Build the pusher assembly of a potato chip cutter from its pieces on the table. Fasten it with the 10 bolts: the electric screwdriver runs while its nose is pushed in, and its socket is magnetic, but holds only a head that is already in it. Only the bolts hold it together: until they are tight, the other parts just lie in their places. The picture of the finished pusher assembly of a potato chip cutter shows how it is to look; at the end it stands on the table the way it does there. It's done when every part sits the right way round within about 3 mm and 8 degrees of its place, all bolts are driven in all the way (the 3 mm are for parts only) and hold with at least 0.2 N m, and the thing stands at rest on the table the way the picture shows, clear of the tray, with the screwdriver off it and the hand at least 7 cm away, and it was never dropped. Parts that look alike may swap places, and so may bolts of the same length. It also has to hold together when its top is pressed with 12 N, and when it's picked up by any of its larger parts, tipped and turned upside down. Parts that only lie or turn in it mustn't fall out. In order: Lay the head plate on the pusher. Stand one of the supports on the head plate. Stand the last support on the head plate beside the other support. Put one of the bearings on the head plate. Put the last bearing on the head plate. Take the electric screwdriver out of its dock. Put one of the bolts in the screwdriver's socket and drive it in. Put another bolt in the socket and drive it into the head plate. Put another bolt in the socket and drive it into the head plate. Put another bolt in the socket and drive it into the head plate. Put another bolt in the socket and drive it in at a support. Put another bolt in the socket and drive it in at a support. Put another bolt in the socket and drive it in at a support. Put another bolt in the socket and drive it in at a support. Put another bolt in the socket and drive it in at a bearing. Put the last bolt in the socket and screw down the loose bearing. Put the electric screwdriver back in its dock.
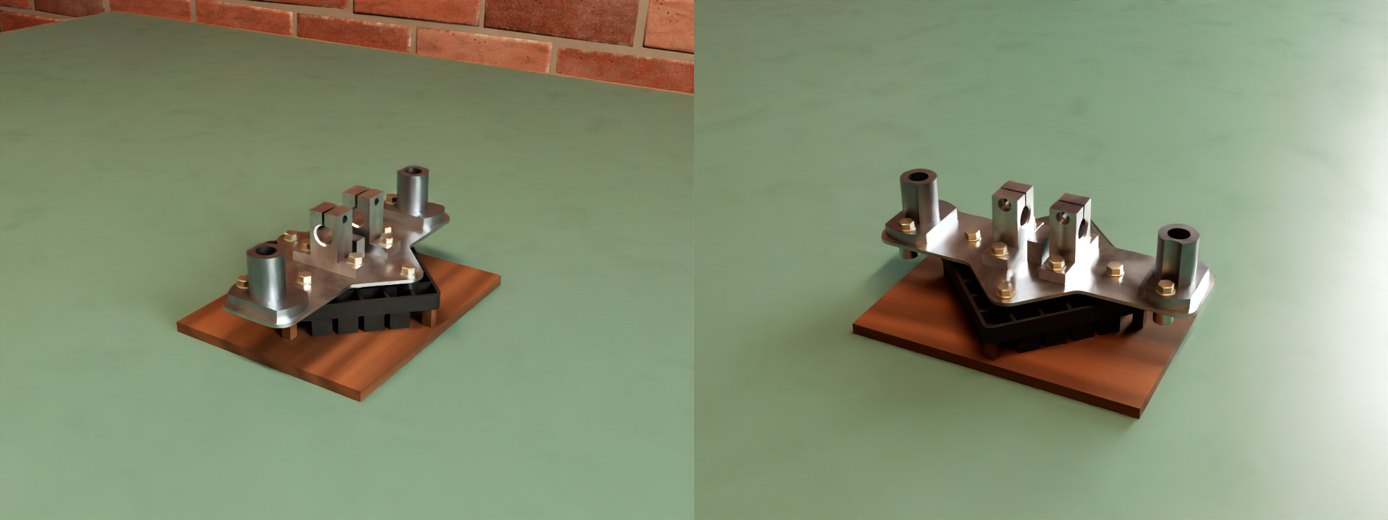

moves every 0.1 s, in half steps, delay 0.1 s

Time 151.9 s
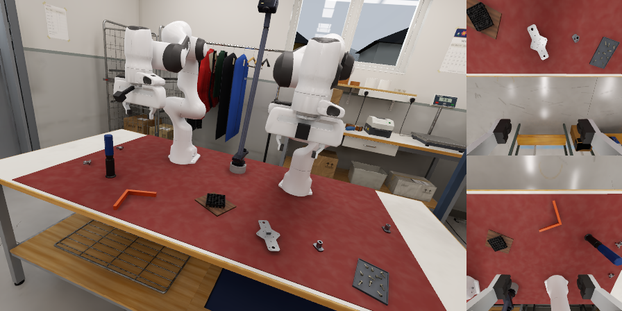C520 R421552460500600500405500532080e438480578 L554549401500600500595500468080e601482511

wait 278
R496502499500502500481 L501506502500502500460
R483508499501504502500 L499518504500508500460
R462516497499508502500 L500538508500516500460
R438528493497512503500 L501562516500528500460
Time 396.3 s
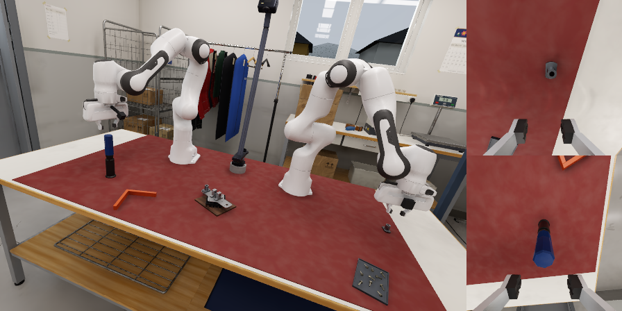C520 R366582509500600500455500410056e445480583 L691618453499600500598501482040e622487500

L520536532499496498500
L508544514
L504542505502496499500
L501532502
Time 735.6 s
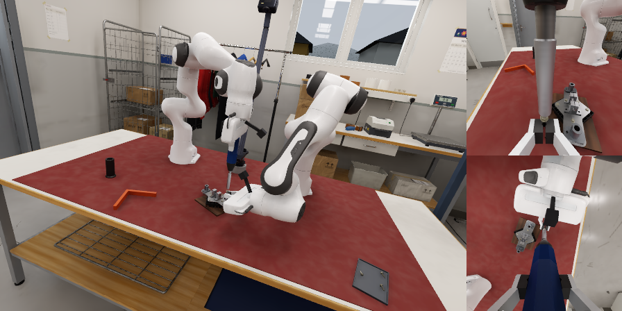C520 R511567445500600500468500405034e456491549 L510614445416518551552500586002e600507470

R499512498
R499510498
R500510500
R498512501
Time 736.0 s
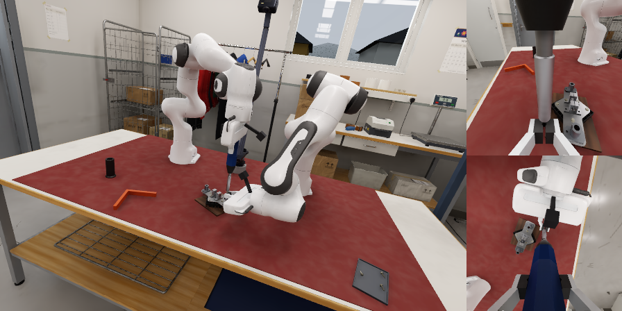C520 R511569445500600500468500405034e456491548 L510614445416518551551500586002e600507470

R498512501
R500512500
R500508500
R501504502
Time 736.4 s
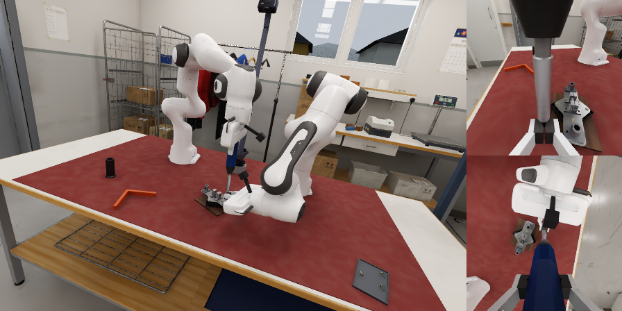C520 R511570445500600500468500405034e456492548 L510614445416518551552500586002e600507470

R500502500
R500500500
hold
R502500499
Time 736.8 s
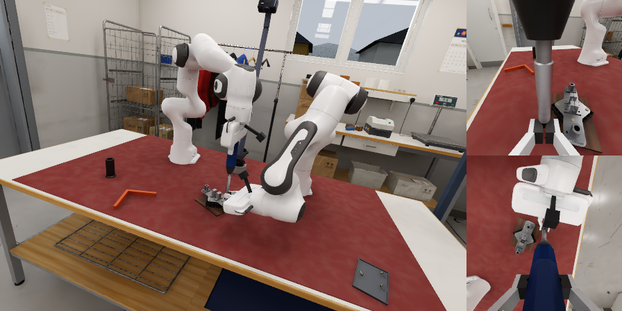C520 R511569445500600501468501405034e456492548 L510614445416518551552500586002e600507470

L500500500
hold
hold
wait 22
L500500500500500500514
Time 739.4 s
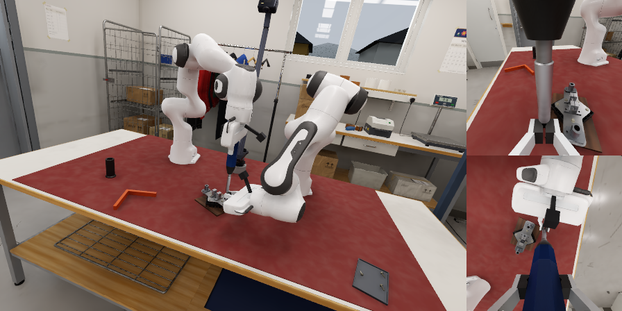C520 R511570445499600501468500405034e456492548 L510614445416518551552500586002e600507470

L500500500500500500512
hold
L500500500
hold
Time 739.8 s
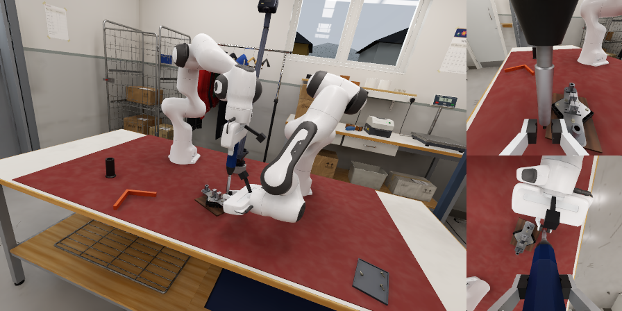C520 R511570445500600500468500405034e456492548 L510614445416517551552500586016e600507470

hold
R498496501
R497496503
R493496506 L504500499
R485498513500502500500 L512500497
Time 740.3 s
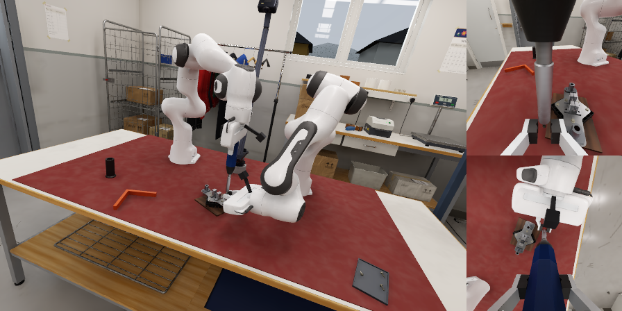C520 R511570445500600500468500405034e456491549 L510614445416518551552500586014e600507470

R479500527500506500500 L523502500499504498500
R474502545500514500500 L534508511497514497500
R472510562500520500500 L538516529497520497492
R471518573500524500500 L532526545499524498500
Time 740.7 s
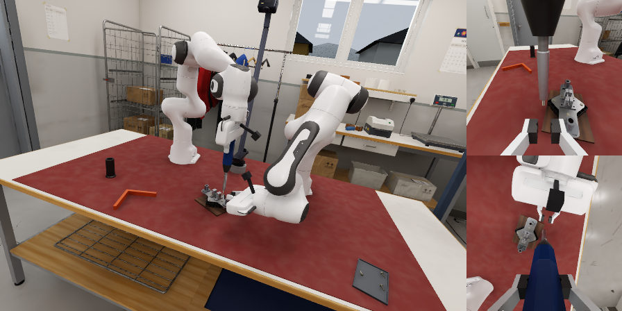C520 R507570451500600500463500407034e453488554 L515615446418519554555500583014e601506470

R475526572500524500500 L516530556499524498500
R481530558500522500500 L496530557499520498500
R488536539502514499500 L484526551500512500500
R494540521502506499500 L478524538500506500500
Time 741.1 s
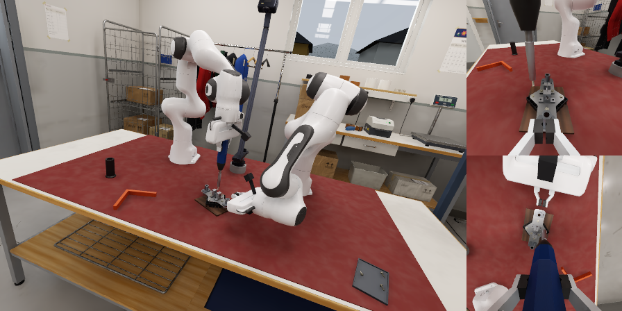C520 R501576465501600499447499415034e449483565 L518620456428521566568500574003e600508469

R496542509 L482518524
R497540503 L487512514
R498530499 L495506506
R498520499 L498502501
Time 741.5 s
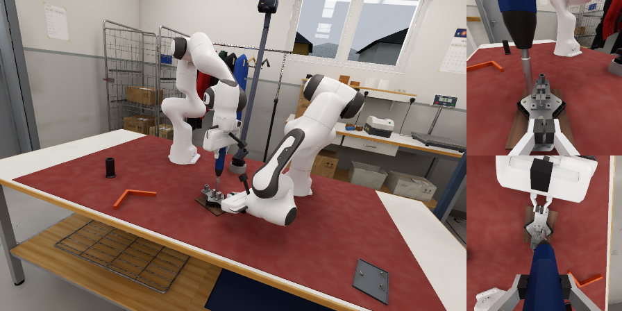C520 R500584468501600500445500416034e450484564 L515624462430520568570500572003e597511468

R500512500
hold
L500500500
hold
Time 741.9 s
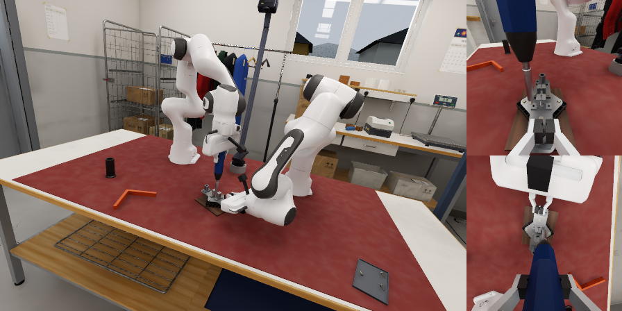C520 R500589467501600500445500416034e450484562 L514625462430521568570500572003e597511467

hold
hold
hold
hold
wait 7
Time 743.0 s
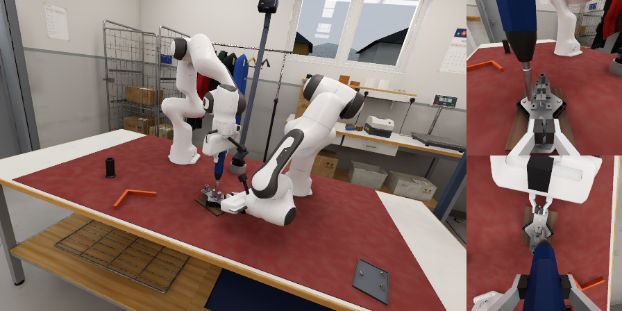C520 R500588467501600500445500416034e450484562 L514625462430521568570500572003e597511467

hold
hold
hold
hold
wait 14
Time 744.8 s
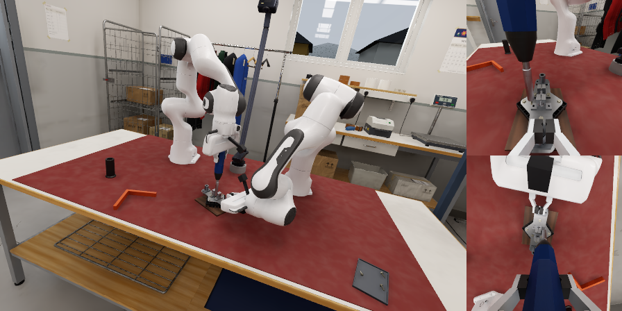C520 R500588467501600500445500416034e450484562 L514625462430521568570500572003e597511467

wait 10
R500498500 L500502500
R501500502 L500504500
R503502503 L501506502
R503504503 L501506502
R502504501 L500506500
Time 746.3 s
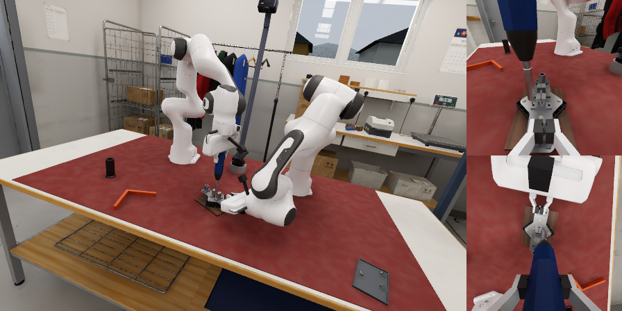C520 R500589468501600500445500416034e450484562 L514625462430521568570500572003e597511467

R501506502 L500506500
R501506502 L500504500
R501508502 L500504500
hold
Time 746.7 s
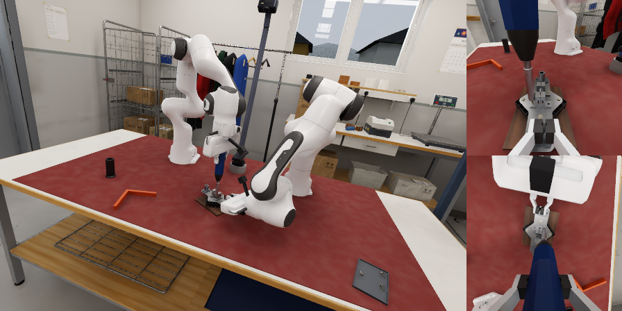C520 R501590468501600500445500416034e451485562 L514627463430520568570500572003e597512466

L502504499
hold
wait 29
R500500500
R498504501
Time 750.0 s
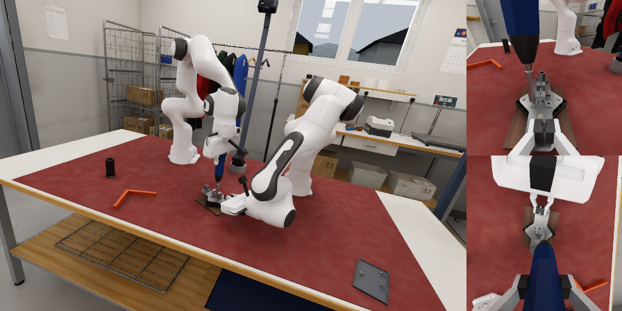C520 R501591468501600500445500416034e451485561 L514627463430520568570500572003e597512466

R499504498
R501502498
R499500498
R498500501
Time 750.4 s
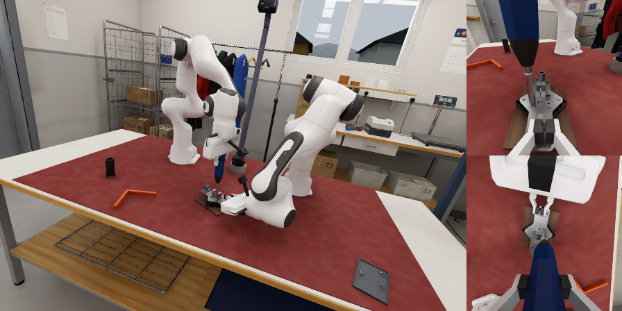C520 R501592468501600500445500416034e451485561 L514627463430520568570500572003e597512466

hold
R500502500
R500506500
R500510500
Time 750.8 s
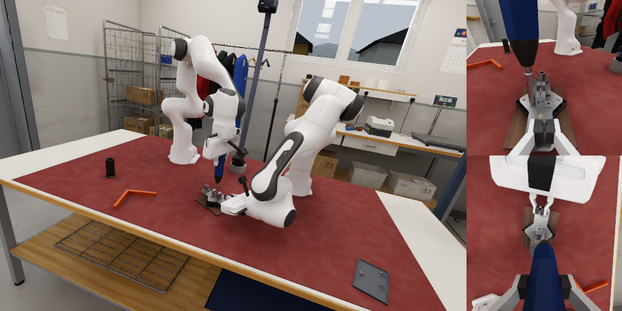C520 R500592468501600500445501416034e451485561 L514627463430520568570500572003e597512466

R500512500
R500512500
hold
hold
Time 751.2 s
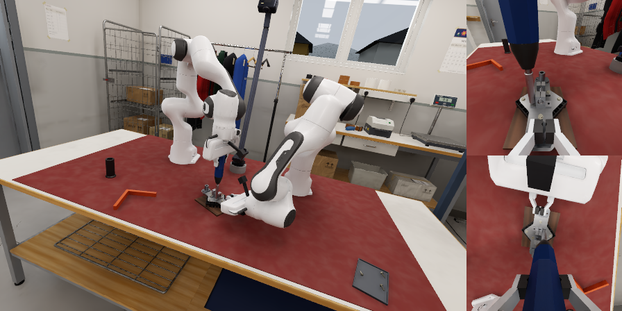C520 R501593468501600500445501416034e451485560 L514627463430520568570500572003e597512466

hold
hold
R501510502
hold
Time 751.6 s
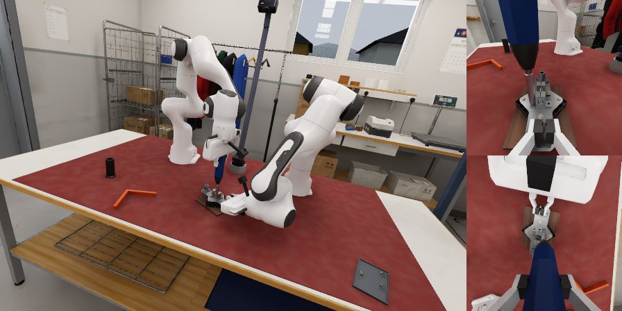C520 R501593468501600500445501416034e451485560 L514627463430520568570500572003e597512466

hold
hold
R498510501
hold
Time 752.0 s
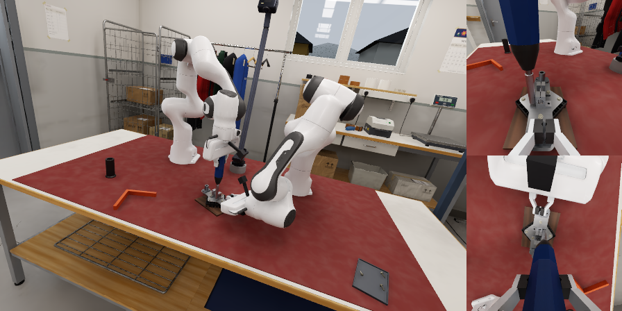C520 R501593468501600500445500416034e451485560 L514627463430520568570500572003e597512466

R500510500
hold
hold
R501510502
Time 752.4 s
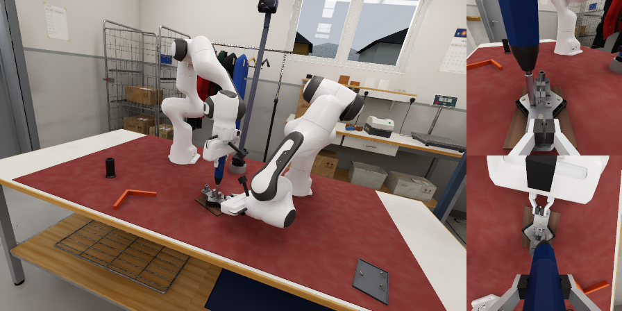C520 R501594468501600500445501416034e451485560 L514627463430520568570500572003e597512466

hold
R499510502
R498510501
hold
